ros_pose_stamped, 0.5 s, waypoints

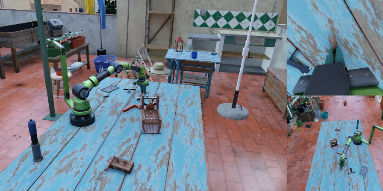R 611 162 24, 20 6 -98, 31 -95 0, 9. Camera -461 -1364 811, 53 75 -40, 83 -56 4
pose: {position: {x: 0.6114, y: 0.1617, z: 0.0242}, orientation: {x: -0.982, y: -0.158, z: -0.103, w: 0.016}}
gripper: {position: 0.0093}

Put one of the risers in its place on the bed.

pose: {position: {x: 0.5812, y: 0.1376, z: 0.1586}, orientation: {x: -0.974, y: -0.203, z: -0.096, w: 0.022}}
gripper: {position: 0.0005}
